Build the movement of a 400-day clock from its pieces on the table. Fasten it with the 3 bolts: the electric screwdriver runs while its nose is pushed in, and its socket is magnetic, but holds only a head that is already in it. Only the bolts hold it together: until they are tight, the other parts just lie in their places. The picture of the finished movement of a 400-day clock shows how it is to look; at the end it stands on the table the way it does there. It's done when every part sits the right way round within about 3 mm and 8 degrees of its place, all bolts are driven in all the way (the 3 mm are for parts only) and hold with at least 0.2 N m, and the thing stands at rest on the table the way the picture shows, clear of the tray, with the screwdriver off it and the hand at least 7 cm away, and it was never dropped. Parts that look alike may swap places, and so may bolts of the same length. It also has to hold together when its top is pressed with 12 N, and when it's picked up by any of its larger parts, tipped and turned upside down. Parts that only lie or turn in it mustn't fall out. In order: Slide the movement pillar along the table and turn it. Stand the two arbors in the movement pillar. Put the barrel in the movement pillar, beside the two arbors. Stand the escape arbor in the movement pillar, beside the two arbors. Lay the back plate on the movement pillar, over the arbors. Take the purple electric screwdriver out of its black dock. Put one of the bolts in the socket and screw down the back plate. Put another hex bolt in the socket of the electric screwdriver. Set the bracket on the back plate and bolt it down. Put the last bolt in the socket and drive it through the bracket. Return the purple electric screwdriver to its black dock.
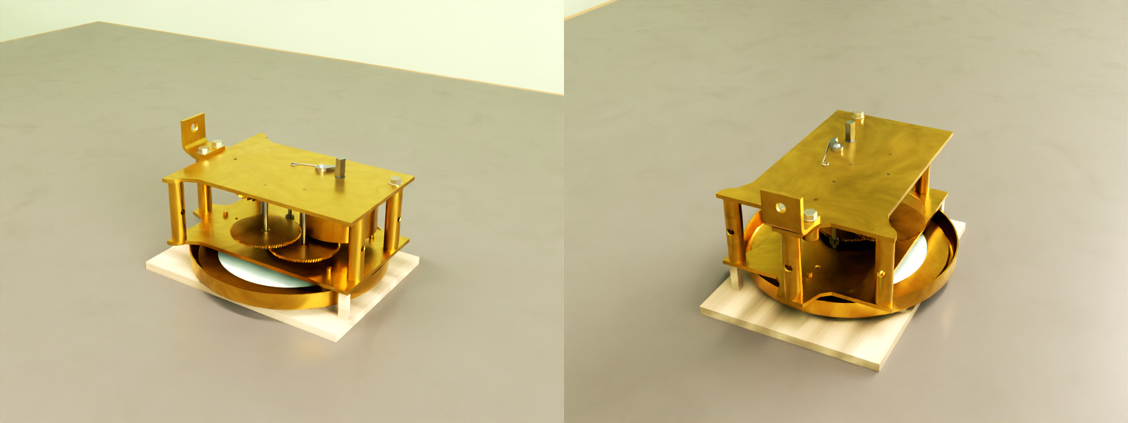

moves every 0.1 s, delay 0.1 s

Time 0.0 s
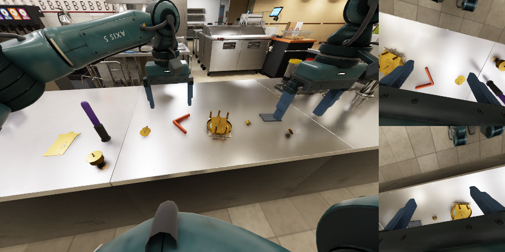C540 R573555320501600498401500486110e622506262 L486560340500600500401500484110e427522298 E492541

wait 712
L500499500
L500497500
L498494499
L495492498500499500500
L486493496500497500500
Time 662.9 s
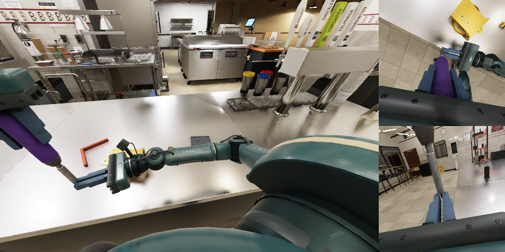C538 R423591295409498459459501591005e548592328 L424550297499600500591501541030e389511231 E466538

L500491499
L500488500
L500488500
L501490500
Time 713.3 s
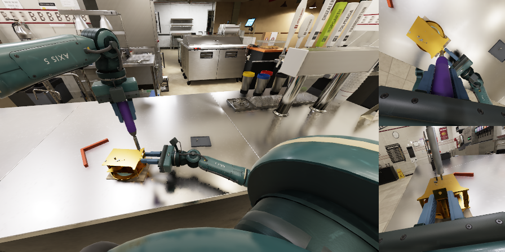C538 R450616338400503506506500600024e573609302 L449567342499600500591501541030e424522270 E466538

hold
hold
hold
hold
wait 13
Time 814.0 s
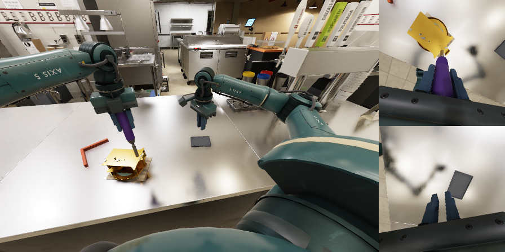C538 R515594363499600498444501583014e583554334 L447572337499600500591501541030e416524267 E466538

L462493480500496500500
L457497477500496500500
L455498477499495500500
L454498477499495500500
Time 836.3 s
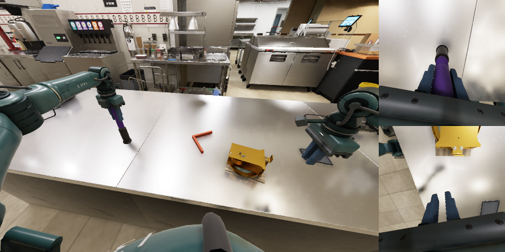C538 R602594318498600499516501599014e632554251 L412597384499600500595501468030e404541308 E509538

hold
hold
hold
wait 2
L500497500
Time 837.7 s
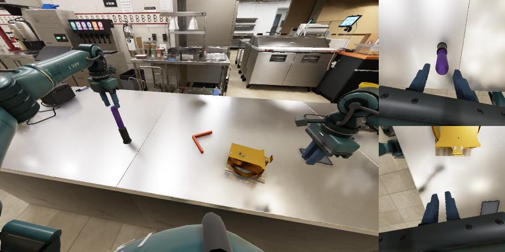C538 R602594318498600499516501599014e632554251 L412576384499600500595501467048e406534309 E509538

L500488500
L500496500
hold
hold
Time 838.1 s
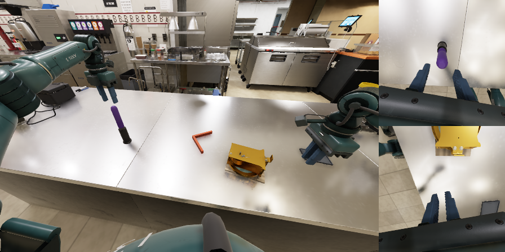C538 R602594318498600499516501599014e632554251 L412571384499600500595501468048e408531309 E509538

hold
hold
hold
hold
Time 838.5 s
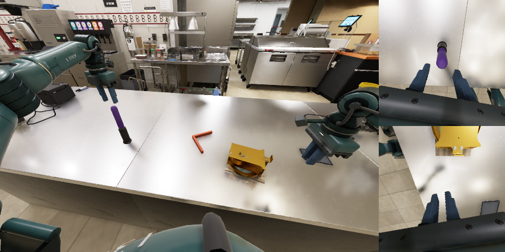C538 R602594318498600499516501599014e632554251 L412571384499600500595501468048e408531309 E509538

hold
hold
hold
hold
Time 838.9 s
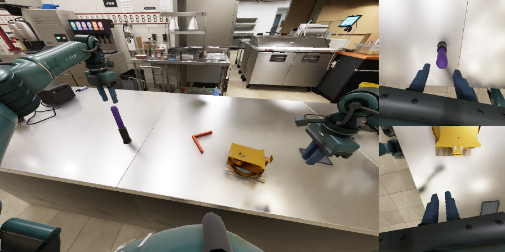C538 R602594318498600499516501599014e632554251 L412571384499600500595501468048e408531309 E509538

done
